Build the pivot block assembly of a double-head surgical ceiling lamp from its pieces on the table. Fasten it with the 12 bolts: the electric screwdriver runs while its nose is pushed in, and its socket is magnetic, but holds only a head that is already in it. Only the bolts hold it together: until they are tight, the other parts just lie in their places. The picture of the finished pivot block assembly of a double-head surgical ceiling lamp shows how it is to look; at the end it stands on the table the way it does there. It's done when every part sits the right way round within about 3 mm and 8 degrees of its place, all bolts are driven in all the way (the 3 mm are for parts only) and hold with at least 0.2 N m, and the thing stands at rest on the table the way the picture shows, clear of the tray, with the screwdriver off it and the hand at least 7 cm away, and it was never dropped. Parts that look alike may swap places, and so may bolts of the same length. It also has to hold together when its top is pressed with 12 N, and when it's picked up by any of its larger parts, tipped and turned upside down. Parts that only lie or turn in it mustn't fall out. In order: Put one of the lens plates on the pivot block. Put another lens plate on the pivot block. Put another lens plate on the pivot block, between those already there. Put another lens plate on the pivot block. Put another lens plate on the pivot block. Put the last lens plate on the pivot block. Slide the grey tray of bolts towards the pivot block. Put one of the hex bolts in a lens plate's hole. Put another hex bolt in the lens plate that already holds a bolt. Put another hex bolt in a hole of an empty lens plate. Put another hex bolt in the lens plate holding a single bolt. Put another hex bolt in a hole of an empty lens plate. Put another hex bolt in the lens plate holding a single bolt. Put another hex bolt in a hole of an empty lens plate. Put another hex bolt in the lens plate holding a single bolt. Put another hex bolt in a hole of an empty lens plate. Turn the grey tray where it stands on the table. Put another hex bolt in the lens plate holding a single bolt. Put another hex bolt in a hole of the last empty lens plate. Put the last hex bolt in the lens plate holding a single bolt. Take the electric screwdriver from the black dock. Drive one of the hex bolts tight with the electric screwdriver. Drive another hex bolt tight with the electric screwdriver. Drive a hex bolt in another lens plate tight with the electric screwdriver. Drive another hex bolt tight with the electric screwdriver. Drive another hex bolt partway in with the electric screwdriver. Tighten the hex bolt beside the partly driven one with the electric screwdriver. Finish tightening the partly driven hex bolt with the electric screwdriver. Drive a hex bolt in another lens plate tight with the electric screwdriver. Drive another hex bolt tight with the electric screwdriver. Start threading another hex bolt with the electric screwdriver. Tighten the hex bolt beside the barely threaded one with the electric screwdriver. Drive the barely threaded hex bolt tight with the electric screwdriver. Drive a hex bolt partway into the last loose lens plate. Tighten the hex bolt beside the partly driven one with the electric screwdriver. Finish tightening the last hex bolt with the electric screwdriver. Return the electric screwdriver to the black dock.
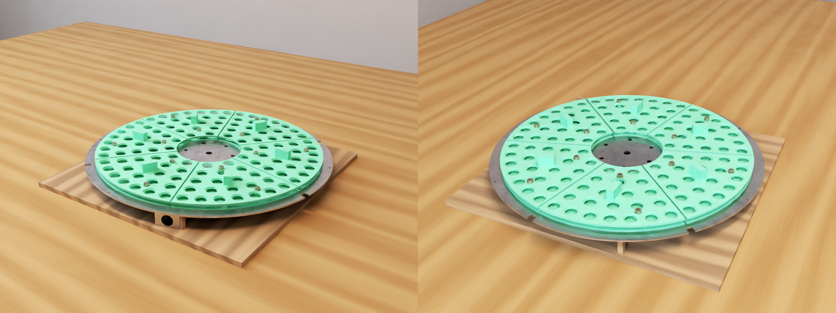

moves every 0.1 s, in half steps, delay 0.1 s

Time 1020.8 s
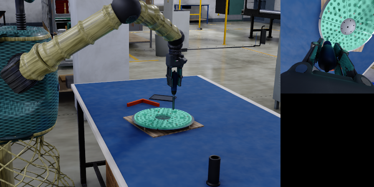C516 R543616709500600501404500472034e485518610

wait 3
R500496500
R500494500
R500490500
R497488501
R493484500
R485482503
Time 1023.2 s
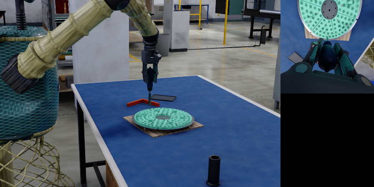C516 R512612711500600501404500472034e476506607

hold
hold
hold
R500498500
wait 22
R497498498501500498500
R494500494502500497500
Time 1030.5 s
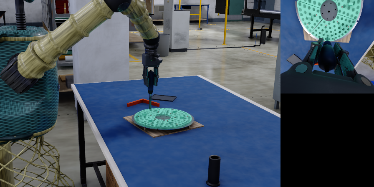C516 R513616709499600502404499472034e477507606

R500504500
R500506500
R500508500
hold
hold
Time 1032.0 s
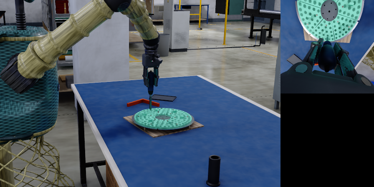C516 R513616709500600502404500472034e477507606

hold
hold
R498508499
hold
hold
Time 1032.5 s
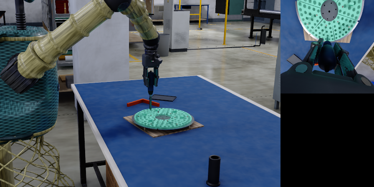C516 R513616709500600502404500472034e477507606

hold
hold
hold
hold
hold
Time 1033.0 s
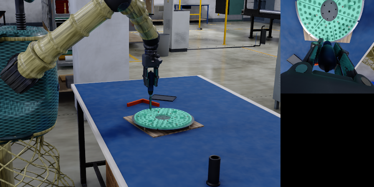C516 R513616709500600502404500472034e477507606

hold
hold
hold
hold
hold
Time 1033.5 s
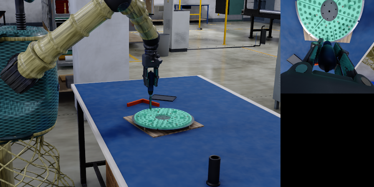C516 R513616709500600501404500472034e477507606

hold
hold
hold
hold
hold
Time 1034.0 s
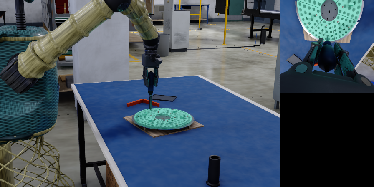C516 R513616709500600501404500472034e477507606

R500508500
hold
R500506500
R499502502
R499498502
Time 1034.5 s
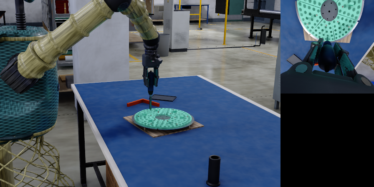C516 R513616709500600502404500472034e477507606

hold
hold
hold
R499504497
hold
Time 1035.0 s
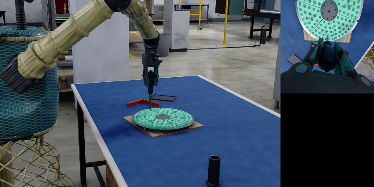C516 R513616709499600501404500472034e477507606

R499504497
R500506500
R500508500
R501508503
R500508500
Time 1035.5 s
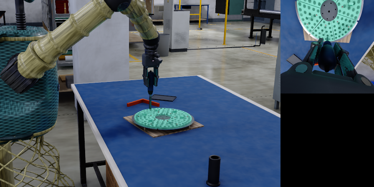C516 R513616709499600501404500472034e477507606

hold
hold
hold
hold
hold
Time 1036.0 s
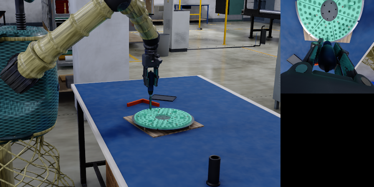C516 R513616709500600502404500472034e477507606

hold
R500508500
hold
hold
hold
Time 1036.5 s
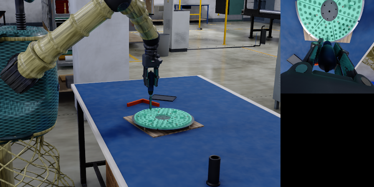C516 R513616709500600502404501472034e477507606

hold
hold
R500508500
R498508499
hold
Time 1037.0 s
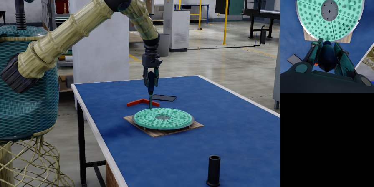C516 R513616709500600501404501472034e477507606

hold
hold
hold
R499508502
hold
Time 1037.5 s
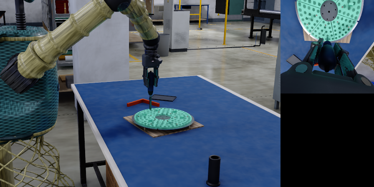C516 R513617709500600501404500472034e477507607

hold
hold
hold
hold
hold
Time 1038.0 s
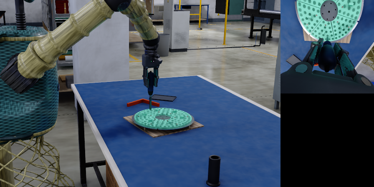C516 R513617709500600501404500472034e477507607

hold
hold
hold
hold
hold
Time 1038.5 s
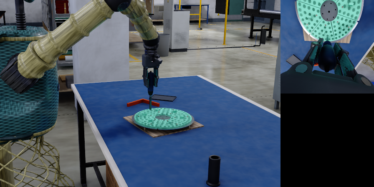C516 R513617709500600501404500472034e477507607

hold
hold
R500502500
R501498498
R501496498
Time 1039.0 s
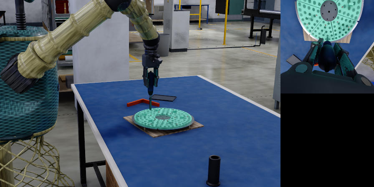C516 R513616709499600501404500472034e477507606

hold
hold
R497500501
hold
R497500501
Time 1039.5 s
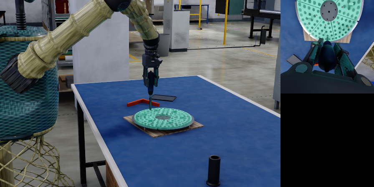C516 R513616709500600501404500472034e477506606

Re504506498
R498502499
R501504498
R501506498
R503506499
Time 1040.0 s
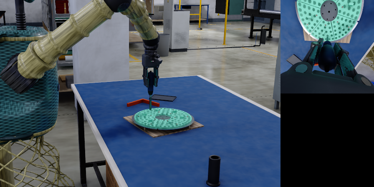C516 R513617709500600502404500472034e477507605

R502504501
R501504503
hold
R498504503
R499504502
